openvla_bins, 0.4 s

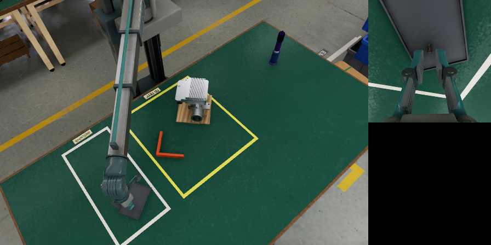R -237 347 1157, 4 54 84, 82 46 -34, 18. Base. Camera 1185, -5 -55 -84

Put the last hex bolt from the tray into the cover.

128 125 125 128 128 128 47 128 128 128
